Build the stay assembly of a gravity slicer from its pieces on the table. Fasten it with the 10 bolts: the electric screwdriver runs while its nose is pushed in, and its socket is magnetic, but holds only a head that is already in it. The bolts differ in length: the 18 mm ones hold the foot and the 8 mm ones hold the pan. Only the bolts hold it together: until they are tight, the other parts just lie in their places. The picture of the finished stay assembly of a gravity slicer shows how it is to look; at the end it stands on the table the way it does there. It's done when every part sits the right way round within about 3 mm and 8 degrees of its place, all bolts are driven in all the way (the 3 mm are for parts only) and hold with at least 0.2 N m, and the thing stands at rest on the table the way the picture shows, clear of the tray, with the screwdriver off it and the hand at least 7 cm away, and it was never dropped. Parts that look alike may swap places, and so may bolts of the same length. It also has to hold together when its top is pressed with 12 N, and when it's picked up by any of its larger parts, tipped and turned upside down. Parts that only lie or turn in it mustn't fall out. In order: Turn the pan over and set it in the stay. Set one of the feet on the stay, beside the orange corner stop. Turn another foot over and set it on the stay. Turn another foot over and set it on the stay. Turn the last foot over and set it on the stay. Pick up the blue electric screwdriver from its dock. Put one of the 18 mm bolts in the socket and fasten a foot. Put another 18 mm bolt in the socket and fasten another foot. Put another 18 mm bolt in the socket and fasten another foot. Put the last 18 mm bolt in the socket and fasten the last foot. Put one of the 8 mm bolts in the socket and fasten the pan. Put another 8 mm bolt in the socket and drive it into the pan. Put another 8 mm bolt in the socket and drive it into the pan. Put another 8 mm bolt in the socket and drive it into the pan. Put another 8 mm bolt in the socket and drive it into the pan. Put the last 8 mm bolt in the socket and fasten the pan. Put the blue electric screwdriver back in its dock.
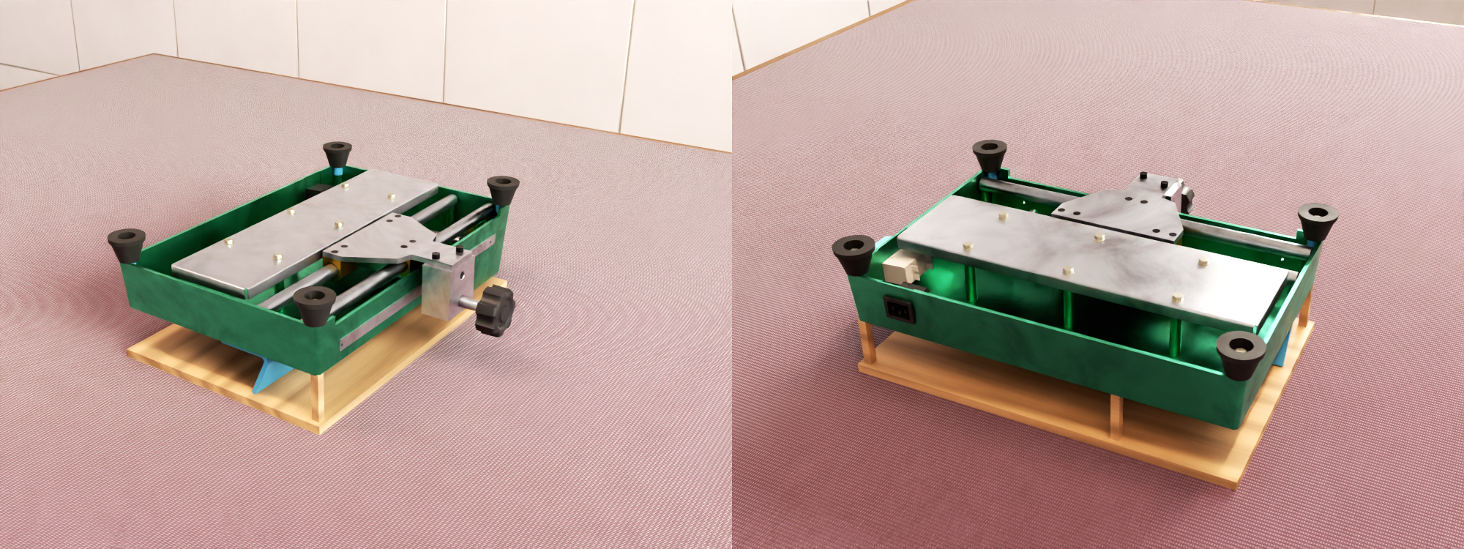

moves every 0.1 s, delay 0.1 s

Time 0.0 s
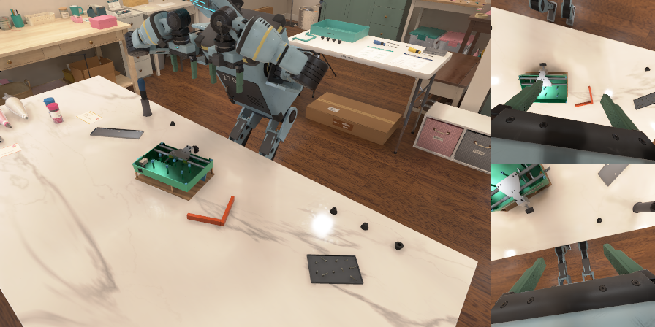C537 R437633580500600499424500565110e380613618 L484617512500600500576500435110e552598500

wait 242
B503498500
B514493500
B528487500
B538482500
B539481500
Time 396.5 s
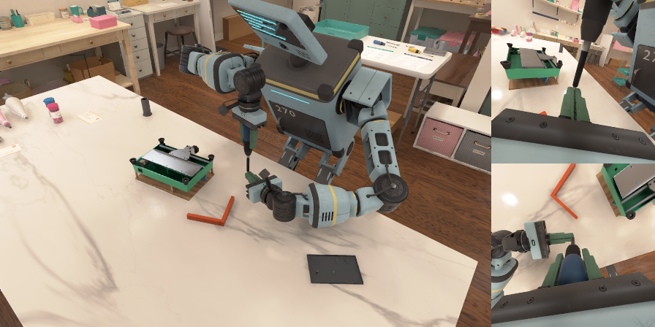C537 R503648469499600499436501577034e456600530 L503679469451514586587500549001e606663428

R500505501
hold
R500504500
R500504500
hold
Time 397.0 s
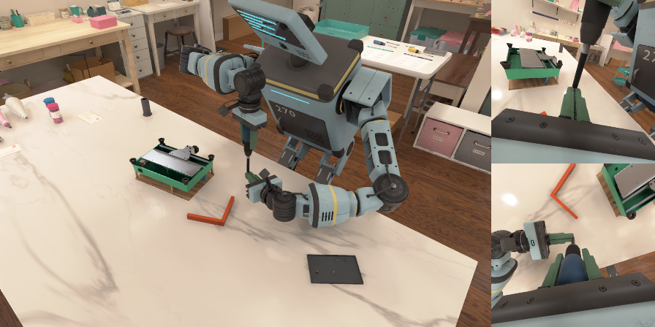C537 R503648469499600498436501577034e456600530 L503679469451515586587500549002e606663428

R500502500
R501501500
R501500500
R500499500
hold
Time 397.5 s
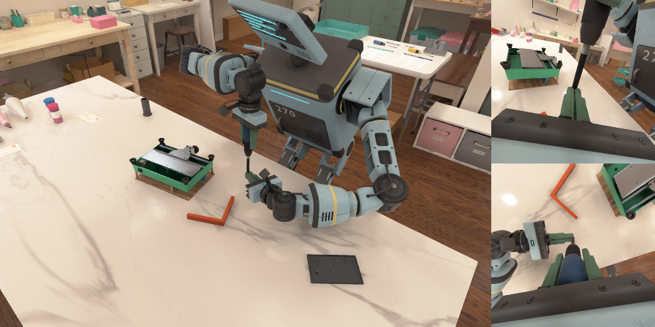C537 R503648469499600499436500577034e456600529 L503679469451514586587501549002e606663428

hold
hold
hold
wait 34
L500499500501500500514
hold
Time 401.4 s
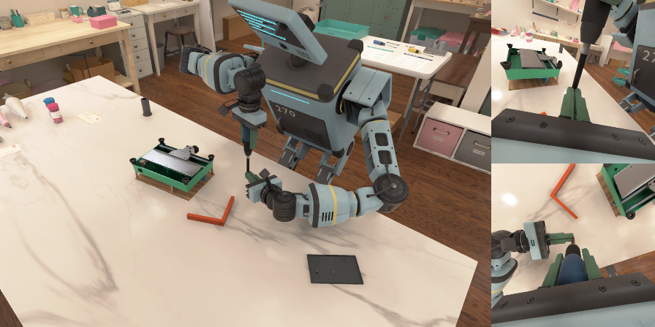C537 R503648469499600499436500577034e456600529 L503679469451514586587501549002e606663428

hold
L500501500
hold
R499495501 L502501497
R498490501e501492503 L504500493
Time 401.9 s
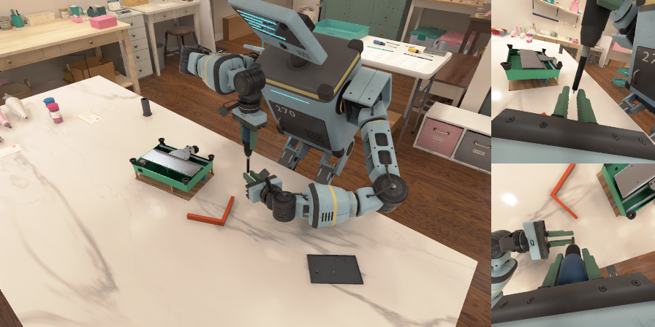C537 R503648469499600499436501577034e456600529 L503678469451513586587500549016e606663428

R491487503 L509499484499499497503
R480486506 L515499475497498492494e513482493
R469490509 L522500467496496484500
R460495511 L528502464494494477497
R454499513 L530505464493493473500
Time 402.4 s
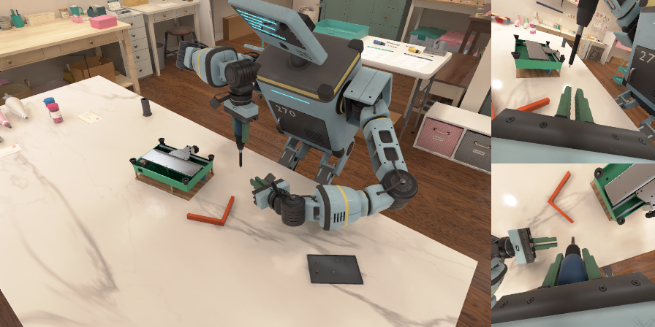C537 R495643471499600498436501577034e452598535 L510678458451523584585491552009e612657426

R451501514 L529505465492492473500
R450502515e480505528 L527505465492490473500
R452501514 L527505465491488473500e512472497
R454500513 L527505465491487474500
R456501513 L527504464491486475500
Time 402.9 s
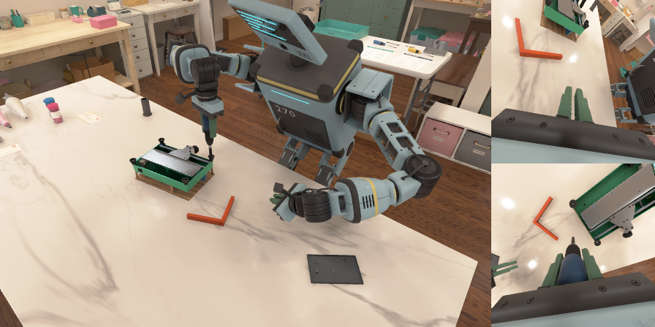C537 R468643479499600499436501577034e440601550 L526681438458558569561461569007e622641423

R454501514 L528506464490485476500
R452498514 L528505465489483477500
R451498514 L529504468488482478500
R451501513 L528503469488482480500e508484502
R457507511 L527504468487481481500
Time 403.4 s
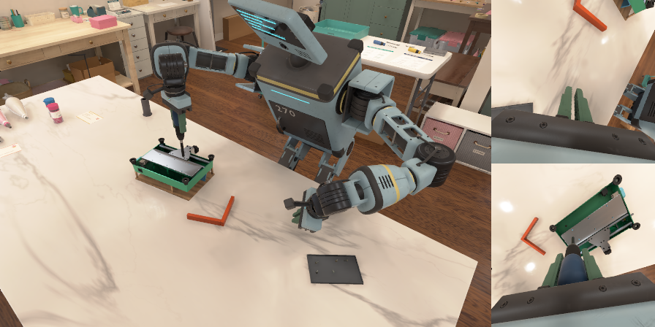C537 R443644486499600498436501577034e434606562 L541683419472585544517459589007e627632423

R468513508 L526505468486480482500
R480516506 L524513471486479483500
R489511503 L520522474485479485500
R495507501 L516530479486481488500
L512533484488485491500
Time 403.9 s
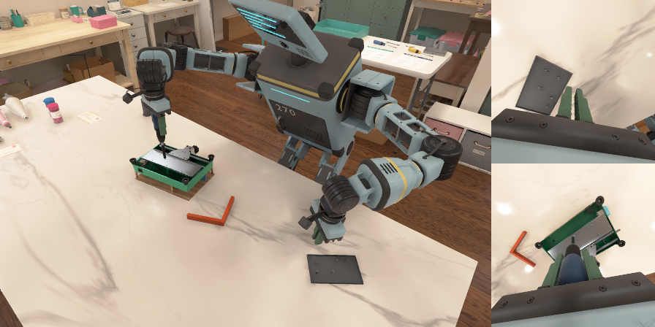C537 R427650491499600499436501577034e431609567 L554689403492599513471485595007e629627424

L507529491492490495500e496504499
L502519498496496498500
L500510501
hold
hold
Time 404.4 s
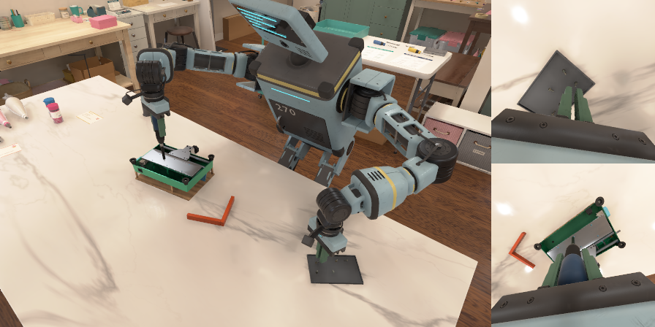C537 R426651491499600499436500577034e431610567 L557702398500600499455500590007e628630424

hold
hold
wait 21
R501501501 L500502500500499500500
R501504501 L500503501500498500500
R501508502 L499505501501497500500
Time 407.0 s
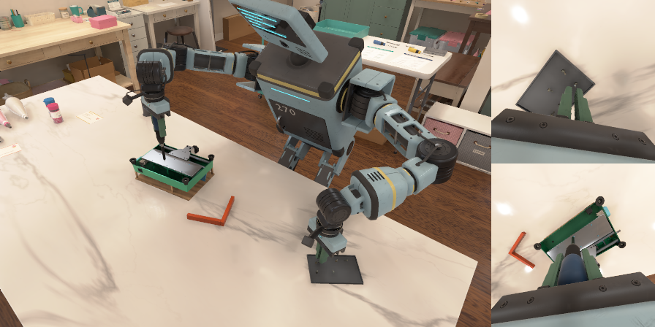C537 R427651491499600498436501577034e431610567 L557703398500600499455500589007e628630424

R501511502 L499506501501496500500
R502512502 L500506501
R502510501 L500505500
R501506500 L500504500
R500503500 L500504500
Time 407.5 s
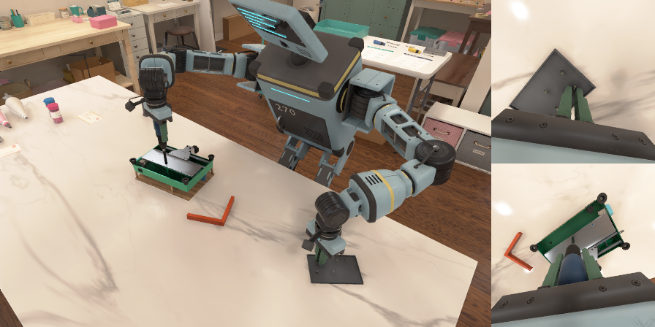C537 R427657492499600498436501577034e430612569 L557705399500600500451500587007e627631424

R500502501
R500502501 L500501501
R501501500
hold
R500501500
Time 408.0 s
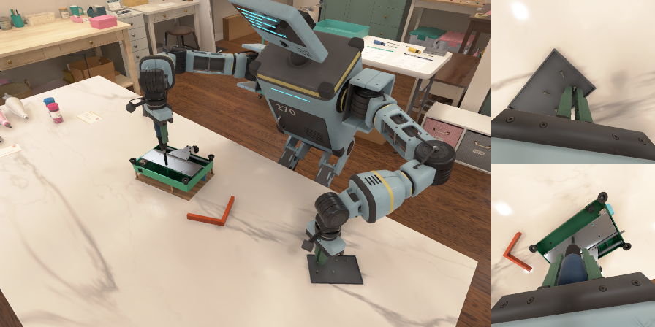C537 R427658492499600498436501577034e430613569 L557706399500600500451500587008e627631424

R500501500
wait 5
L500501500500500500492
hold
hold
hold
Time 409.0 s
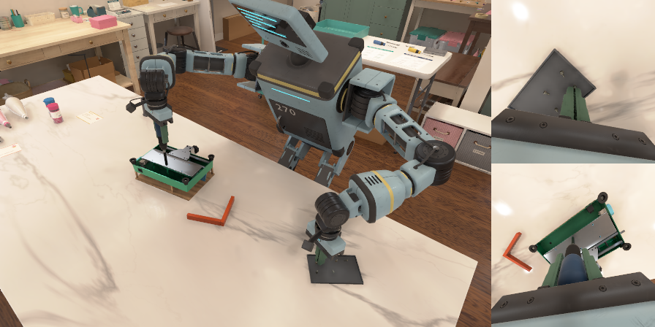C537 R427658492499600498436500577034e430613569 L557706399500600500451500587002e627631424

hold
R500502500
R501503500
R501504500
hold
R500504500
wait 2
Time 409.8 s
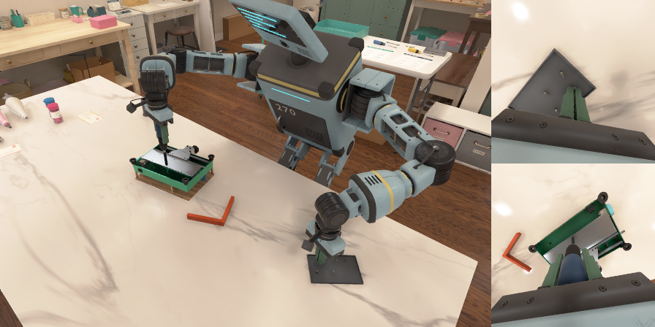C537 R427659492498600498436500577034e430613569 L557706399500600500451500587002e627631424

hold
hold
hold
R500504500
hold
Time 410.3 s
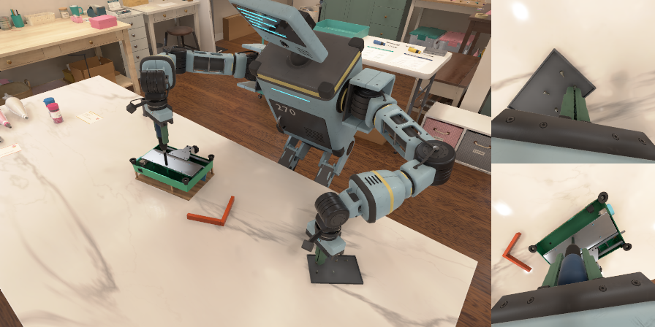C537 R427659492498600498436500577034e430613569 L557706399500600500451500587002e627631424

hold
hold
R499503500
hold
hold
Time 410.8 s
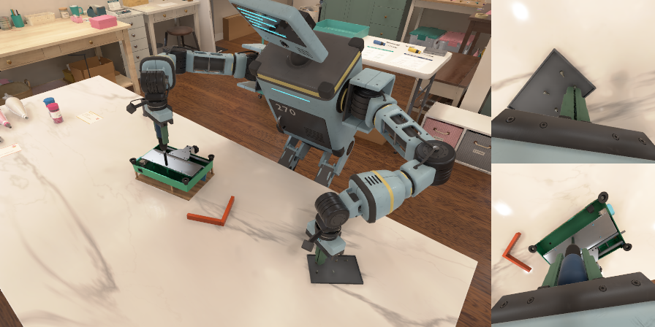C537 R427659492499600498436501577034e430614569 L557706399500600500451500587002e627631424

hold
hold
hold
hold
R500503500
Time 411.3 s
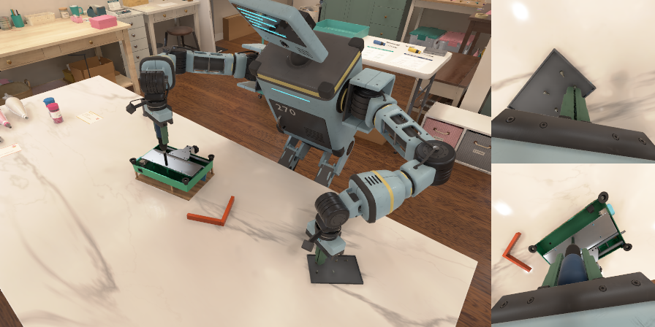C537 R427659492499600498436501577034e430614569 L557706399500600500451500587002e627631424

hold
R500504500
hold
hold
R499504500
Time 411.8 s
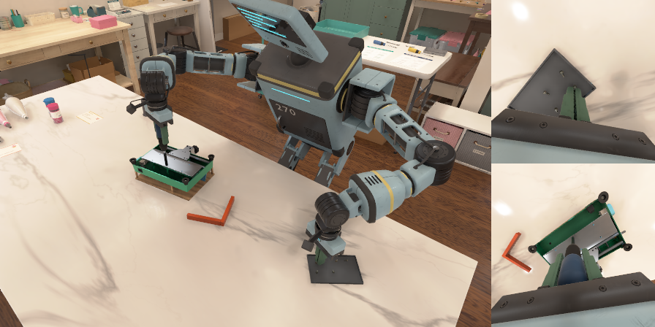C537 R427659492499600498436500577034e430614569 L557706399500600500451500587002e627631424

hold
hold
hold
hold
R500504500
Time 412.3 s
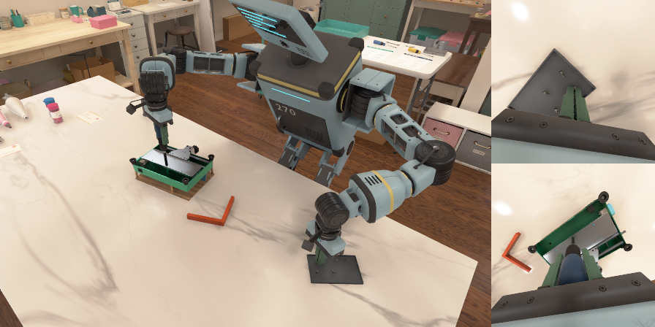C537 R427659492499600498436501577034e430614569 L557706399500600500451500587002e627631424

hold
hold
R500504500
hold
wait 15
R500499500 L500497500
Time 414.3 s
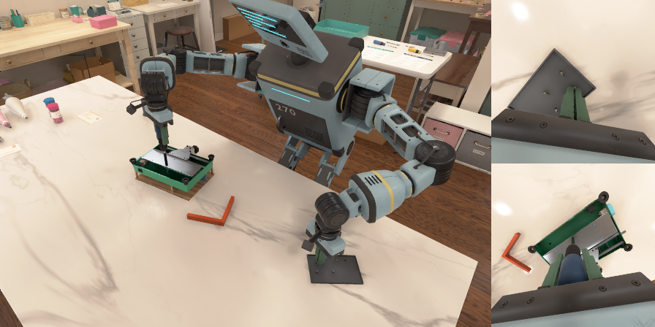C537 R427660492499600498436500577034e430614569 L557706399500600500451500587002e627631424

R500493501 L500491500
R499483501 L500478499502502502500
R500469500 L499469501504505504500
R506460497 L493470511508511509500
R514460494 L484478521512517514500
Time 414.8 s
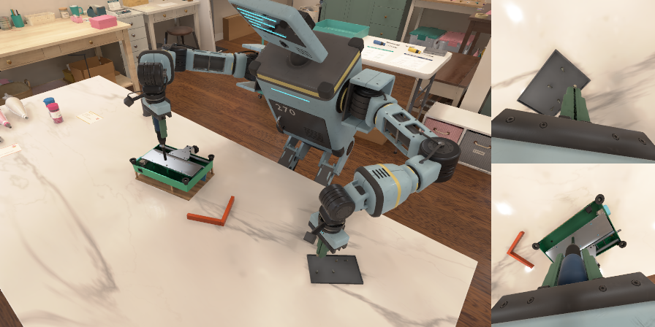C537 R427650492499600498436501577034e431611568 L556696400495600505456494590002e629629424

R527473491e508482489 L478485527513520518500
R541488489 L474489531512520519500e503503501
R547496489 L474490533511519520500
R548496487500501500500 L472490535510519522500
R548498486 L473494536510518523500
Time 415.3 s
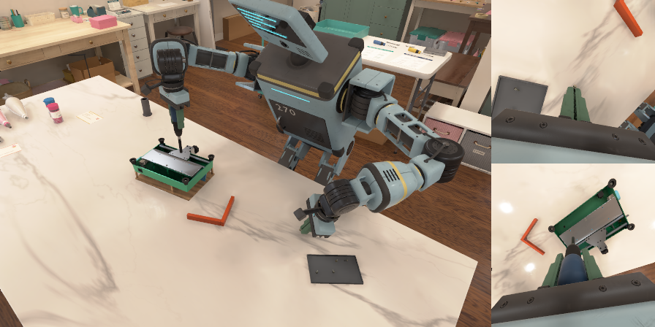C537 R447640486499600499436500577034e434603562 L544688416469589533499465594002e632630425

R547497485 L474494536509517523500
R547498486 L474494537508516524500
R547499486 L474494537507515526500
R548499485 L474493537506513527500e496516501
R549498484 L473492537505512527500
